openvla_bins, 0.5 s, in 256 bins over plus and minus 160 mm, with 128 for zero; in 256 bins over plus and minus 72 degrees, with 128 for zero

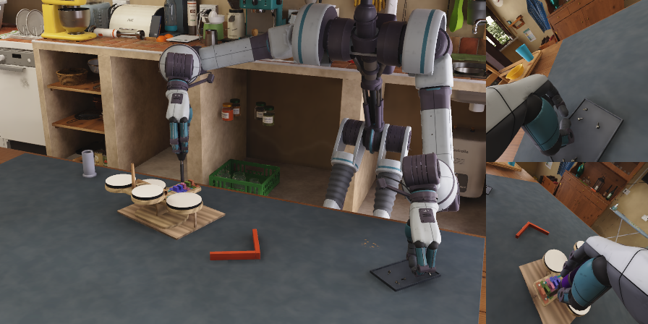R -185 -50 1737, 2 93 36, -10 36 -93, 24, tips 23 36 153, 33 78 154, 9 82 154. L 424 268 1393, -4 94 34, -4 -34 94, 0, tips 24 -45 133, 27 -72 135, 8 -54 93. Base. Camera 1547, 0 -93 -37

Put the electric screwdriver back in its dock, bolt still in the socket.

129 129 129 128 128 128 20 127 128 128 128 128 128 128 128 128 128 128 128 128 128 128 0 128 128 128 128 128 128 128 128 128 128 128 128
